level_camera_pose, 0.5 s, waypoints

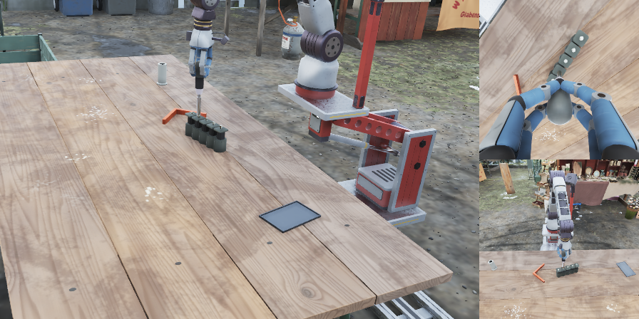R -94 542 1770, -2 100 0, -24 0 -97, 0, tips 20 -6 143, 18 10 144, -18 12 145, -18 -11 145. Base. Camera 1544, 3 44 90, 100 -7 0
R477636692498600500476500403000t500500500i500500500m500500500r500500500 B500500500

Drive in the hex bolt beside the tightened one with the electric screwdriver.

R477639693498600500477499403000t498524484i500461473m500459471r500543469
